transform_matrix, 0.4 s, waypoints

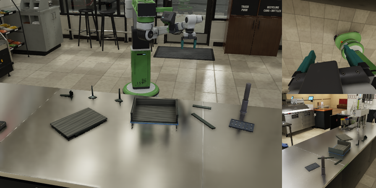R 424 346 320, 0 0 -100, -1 -100 0, 94. Base. Camera 2499 -261 965, -89 9 -45, 10 99 -1
matrix: 1.000 -0.012 0.001 0.424 -0.012 -1.000 -0.001 0.346 0.001 0.001 -1.000 0.320; gripper: 0.094
base: 0.000 0.000 0.000

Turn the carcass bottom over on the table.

matrix: 0.992 -0.126 -0.001 0.492 -0.126 -0.992 0.000 0.311 -0.001 0.001 -1.000 0.300; gripper: 0.081
